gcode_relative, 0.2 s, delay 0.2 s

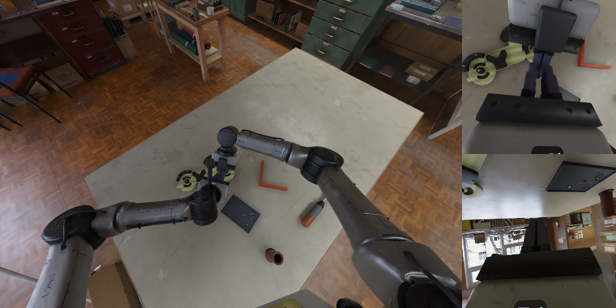R 440 -39 126, -61 35 -71, -50 -87 0, 2. L 420 -26 161, 62 -36 -70, -50 -87 0, 13. Base. Head -16 62. Camera 222 -17 733, 45 -13 -88, -27 -96 0

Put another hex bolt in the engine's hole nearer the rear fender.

T1 G91 G1 X0.0 Y0.0 Z0.0 A0.0 B0.0 C0.0 S0.0
T2 G91 G1 X1.4 Y0.1 Z-1.5
